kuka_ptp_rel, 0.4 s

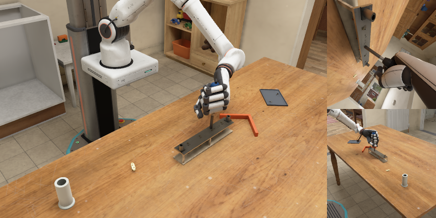R joints -15 43 90 127 -93 -112, 675 -114 161, -33 -92 -20, 94 -30 -18, 0, tips 50 91 145, 29 58 91, 8 55 94, -14 50 87, -30 48 83. Torso joints 448. Base. Camera 1228 -779 717, -60 58 -55, 69 73 1

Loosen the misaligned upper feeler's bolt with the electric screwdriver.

PTP_REL {A1 0.22, A2 -1.56, A3 2.81, A4 -4.24, A5 3.65, A6 -0.42}
